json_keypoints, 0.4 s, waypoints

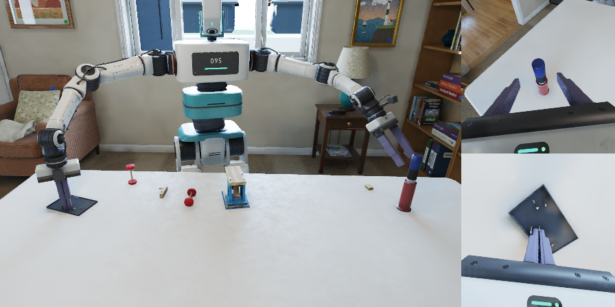R 443 -612 16, 0 0 -100, -19 98 0, 2. L 700 552 187, 62 35 -71, 48 -88 -1, 89. Base. Camera 1511 -280 642, -89 22 -40, 24 97 0
{"right": {"points": [443.7, -611.9, 135.5, 445.5, -622.5, 15.5, 441.4, -601.0, 15.5]}, "left": {"points": [626.4, 510.2, 271.9, 726.6, 504.1, 186.4, 674.1, 600.0, 187.9]}, "base": [0.0, 0.0, 0.000]}

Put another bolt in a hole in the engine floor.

{"right": {"points": [441.7, -608.8, 147.0, 443.4, -618.7, 27.0, 439.5, -598.6, 27.0]}, "left": {"points": [626.4, 510.0, 272.0, 726.7, 503.9, 186.5, 674.1, 599.8, 188.0]}, "base": [0.1, -0.1, 0.000]}
